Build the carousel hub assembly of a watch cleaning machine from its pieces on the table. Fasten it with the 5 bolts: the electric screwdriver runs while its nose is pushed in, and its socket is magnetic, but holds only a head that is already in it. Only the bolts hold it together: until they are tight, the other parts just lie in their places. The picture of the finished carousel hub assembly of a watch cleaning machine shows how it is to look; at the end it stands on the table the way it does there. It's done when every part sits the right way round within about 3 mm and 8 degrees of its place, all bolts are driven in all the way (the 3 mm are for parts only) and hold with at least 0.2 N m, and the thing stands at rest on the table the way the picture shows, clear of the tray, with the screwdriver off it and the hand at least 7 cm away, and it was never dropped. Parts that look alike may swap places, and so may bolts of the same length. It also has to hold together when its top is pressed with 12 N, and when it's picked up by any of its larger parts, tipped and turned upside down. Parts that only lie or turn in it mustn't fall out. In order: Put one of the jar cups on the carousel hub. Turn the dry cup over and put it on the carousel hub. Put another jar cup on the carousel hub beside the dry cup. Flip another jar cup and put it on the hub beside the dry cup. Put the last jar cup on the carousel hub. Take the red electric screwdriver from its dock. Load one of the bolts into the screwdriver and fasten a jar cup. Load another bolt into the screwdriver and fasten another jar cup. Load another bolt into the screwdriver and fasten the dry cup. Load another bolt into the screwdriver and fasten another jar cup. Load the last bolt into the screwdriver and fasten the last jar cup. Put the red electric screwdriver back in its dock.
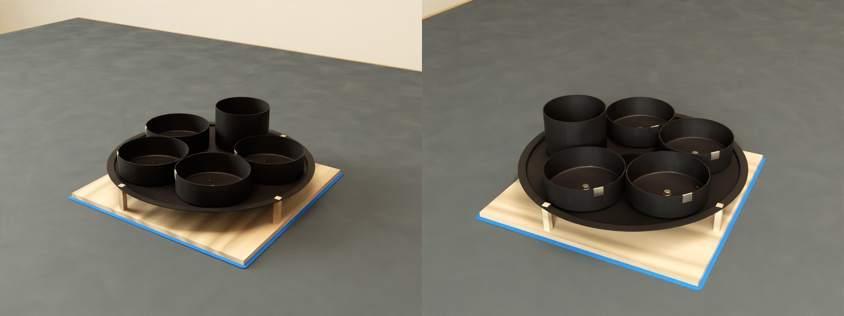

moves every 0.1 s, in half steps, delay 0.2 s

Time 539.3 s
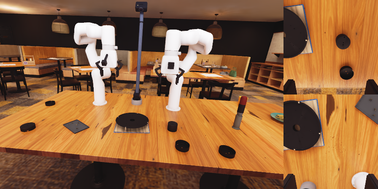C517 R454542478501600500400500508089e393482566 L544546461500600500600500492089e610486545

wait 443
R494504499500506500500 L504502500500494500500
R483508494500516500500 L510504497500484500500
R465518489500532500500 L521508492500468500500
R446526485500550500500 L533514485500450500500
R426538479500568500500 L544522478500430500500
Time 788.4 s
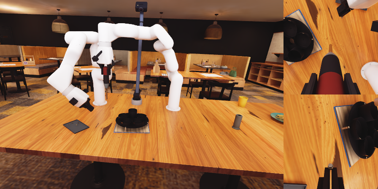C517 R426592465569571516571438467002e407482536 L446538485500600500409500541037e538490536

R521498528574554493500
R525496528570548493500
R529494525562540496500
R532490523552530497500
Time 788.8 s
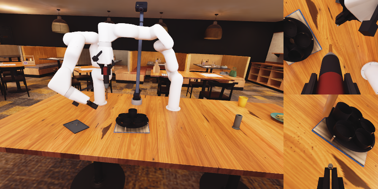C517 R431591471580557519543468416002e405483534 L446538485500600500409500541037e538490536

R534488521536520496500
R532486515520512498500
R525488510
R518492502502500500500
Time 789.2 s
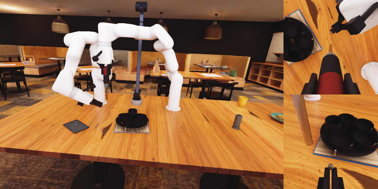C517 R438589476585548520524498403002e406483534 L446538485500600500409500541037e538490536

R508498501
hold
hold
hold
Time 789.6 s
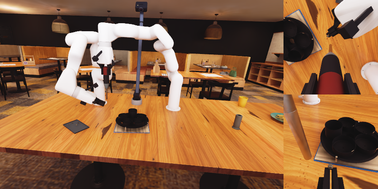C517 R441588476586547521523500403002e407482536 L446538485500600500409500541037e538490536

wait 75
L500498496500502500500
L499496490500506500500
L498496480500512500500
L495494470500518500500
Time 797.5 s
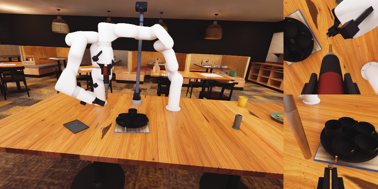C517 R441588476586547520523500403002e407482536 L446538485500600500409500542037e538490536

L497494468500518500500
L497496474500516500500
L496496484500512500500
L499500492500506500500
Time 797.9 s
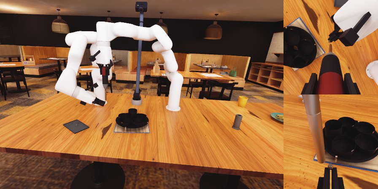C517 R441588476586548520523500403002e407482536 L446537480500600500415500552037e535493533

R500498500 L500502498
hold
L500500500
L500500500
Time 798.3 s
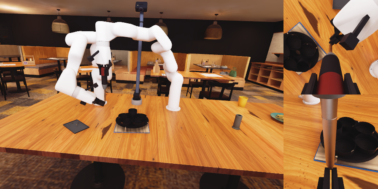C517 R441588476586547521523500403002e407482536 L445538477500600500418500557037e534494532

L500502500
L502502500
hold
L500496502
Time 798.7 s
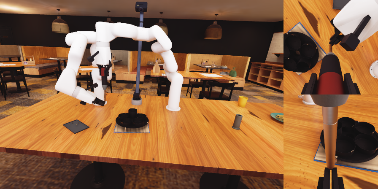C517 R441587476586548520523500403002e407482536 L445538477500600500418500557037e534494532

hold
L498496500
hold
L502498498
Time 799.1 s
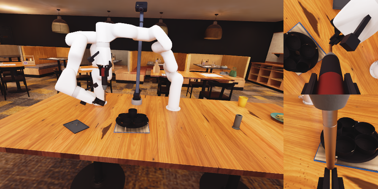C517 R441587476586547521523500403002e407482536 L445539477500600500418500557037e535494532

hold
L504498500
hold
L500500500
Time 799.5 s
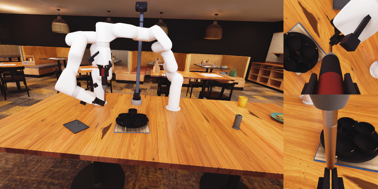C517 R441587476586547520523500403002e407482536 L445539477499600500418499557037e534494532

L500500500500500498500
hold
L500498500
hold
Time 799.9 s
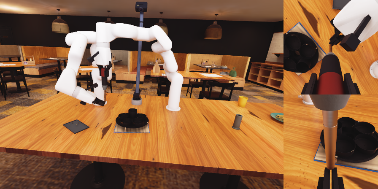C517 R441588476586548521523500403002e407482536 L445539477500600500418499557037e535494532

hold
hold
hold
hold
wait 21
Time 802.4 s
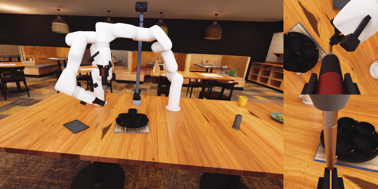C517 R441588476586548520523500403002e407482536 L445539477500600500418500557037e534494532

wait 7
R500502500500500500514
R500502500500500500508
R500500500
hold
hold
R492502499 L500496500
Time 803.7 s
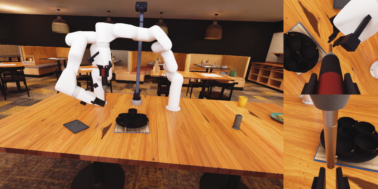C517 R441588476586548520523500403014e407482536 L445539477500600500418500557037e534494532

R484504498 L502494500
R471504495492498501500 L512496499
R463504490482492502500 L524500498
R452506483468486503500 L544512494
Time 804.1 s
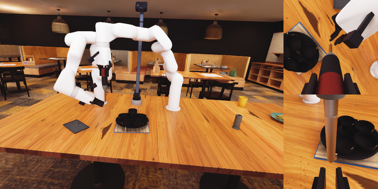C517 R439588476585548520523499403014e406482536 L446539477500600500418500557037e534494532

R448508481452476505500 L563522492
R450506483436466506500 L580532492
R452504483427460511500 L588540493
R456508484425454513500 L584548496
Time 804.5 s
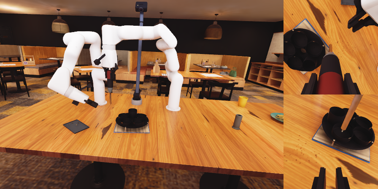C517 R428590472581556517537472411014e405483535 L457543476500600500418500557037e543488534

R456508484425448515500 L576552495
R458510486427446517500 L554550497
R458514484430444519500 L534546499
R458518486434440521500 L516532500
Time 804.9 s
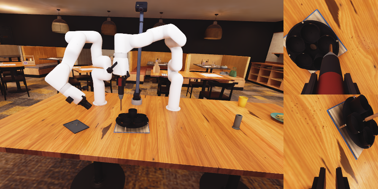C517 R419591469571570508566439457014e406481541 L474554474500600500418500557037e559482537

R458516484436438524500 L506518499
R460518484440436526500 L500506500
R462520484444432528500 L500502500
R462522484447430529500
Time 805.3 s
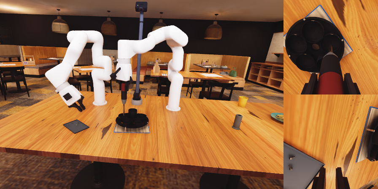C517 R409595466557582499581445521014e408480545 L477560474500600500418500557037e562481537

R460522484449430531500
R465530487459436530500
R473536489469448527500
R483544494480462520500
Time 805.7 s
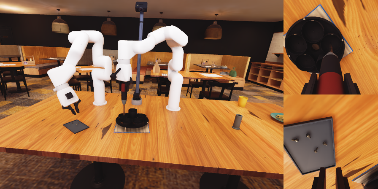C517 R401600462540591490562481576014e409480546 L477561474500600500418500557037e562481537

R489548495487476513500
R496542498494490505500
R500532500
R498516500
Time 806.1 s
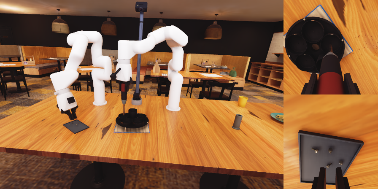C517 R397609461532594486542499591014e408481541 L477561474500600500418500557037e562481537

R500506500
hold
hold
hold
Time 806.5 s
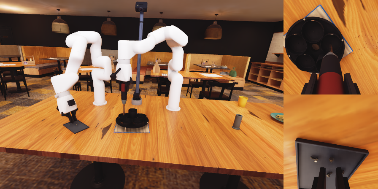C517 R397612461532594486542499591014e406482537 L477561474500600500418500557037e562481537

hold
hold
hold
hold
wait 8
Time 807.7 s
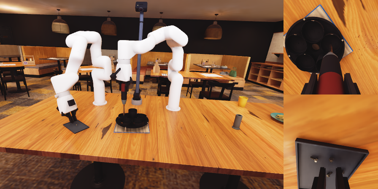C517 R397612461532594486542499591014e406482537 L477561474500600500418500557037e562481537

hold
hold
hold
hold
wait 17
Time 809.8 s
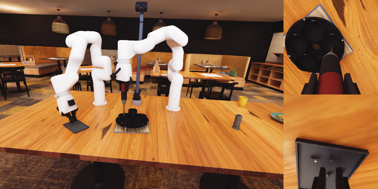C517 R397612461532594486542499591014e406482537 L477561474500600500418500557037e562481537

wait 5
L500500500
L498504500
L498508500
L498510500
L500510500
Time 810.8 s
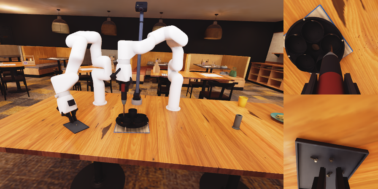C517 R397612461532594486542499591014e406482537 L477561474500600500418500557037e562481537

L500508500
hold
L500500500
L500500500
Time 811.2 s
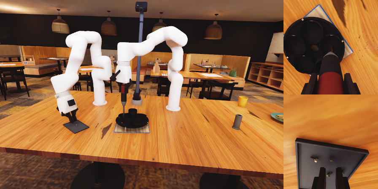C517 R397612461532594486542499591014e406482537 L477564474500600500418500557037e561481537

L500500500
L500500500
L500502500
hold
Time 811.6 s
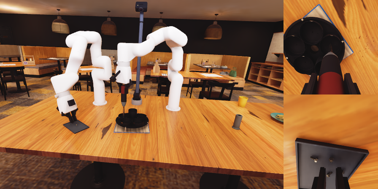C517 R397612461532594486542499591014e406482537 L476564474500600500418500557037e561481537

hold
L500500500
hold
L500500500
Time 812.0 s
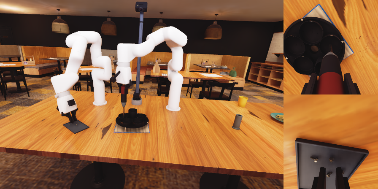C517 R397612461532594486542499591014e406482537 L476565474500600500418500557037e561481536

L500500498
hold
L500500500
L500500500
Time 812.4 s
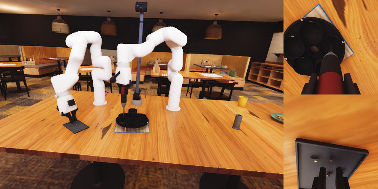C517 R397612461532594486542499591014e406482537 L476566474500600500418500557037e560481536

L500502500
hold
L500500502
hold
hold
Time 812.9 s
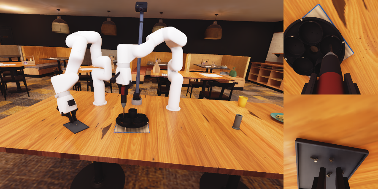C517 R397612461532594486542499591014e406482537 L476566474500600500418500557037e560481536

hold
L502500500
hold
hold
hold
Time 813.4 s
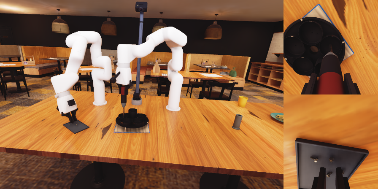C517 R397612461532594486542499591014e406482537 L476566474500600500418500557037e560481536

L502502502
hold
hold
hold
hold
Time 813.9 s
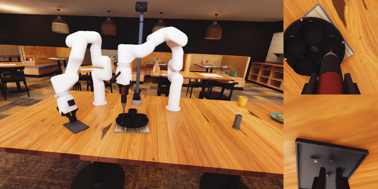C517 R397612461532594486542499591014e406482537 L477566474499600500418500557037e561481537

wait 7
L500502500
hold
hold
hold
hold
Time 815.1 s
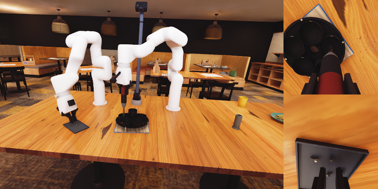C517 R397612461532594486542499591014e406482537 L477566474499600500418500557037e561481537

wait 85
L502504502
L502506502
L502508502
L502510502
L502512502
L504514502
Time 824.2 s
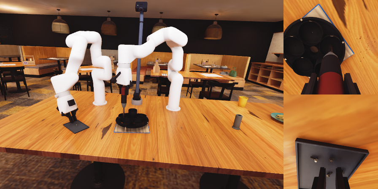C517 R397612461532594486542499591014e406482537 L477567474499600500418500557037e561481537

L504514502
L504514502
L502516502
hold
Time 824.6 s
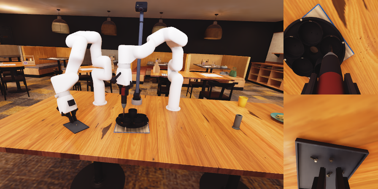C517 R397612461532594486542499591014e406482537 L477567474499600500418499557037e561481537

hold
hold
L504514502
hold
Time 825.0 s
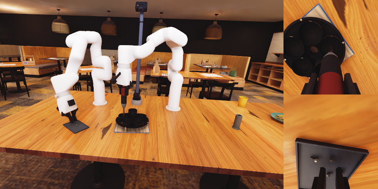C517 R397612461532594486542499591014e406482537 L477567474499600500418499557037e561481537

hold
R500502500
R502506502
R502508502
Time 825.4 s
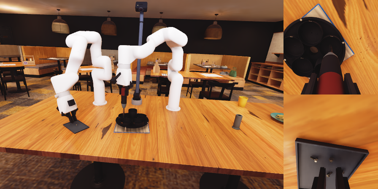C517 R397612461532594486542499591014e406482537 L477568474499600500418499557037e561481536

R502508500
R500506500
R500506500
R500506500
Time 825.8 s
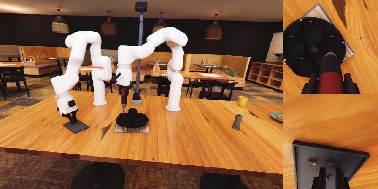C517 R397614461532594486542499591014e406482536 L477568474499600500418499557037e561481536

R500506500
R500504500
R500504502
R500504502
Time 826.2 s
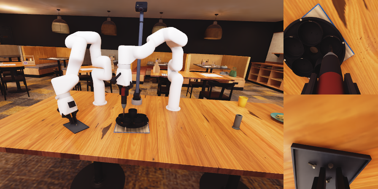C517 R397615461532594486542499591014e406483535 L477568474499600500418499557037e561481537

R500504502
R500506502
R500506500500500500486
hold
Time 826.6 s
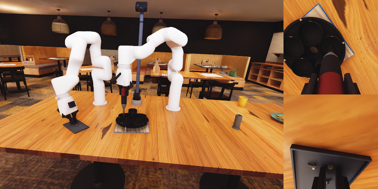C517 R397615461532594486542500591014e406483535 L477568474499600500418499557037e561481537

hold
hold
hold
hold
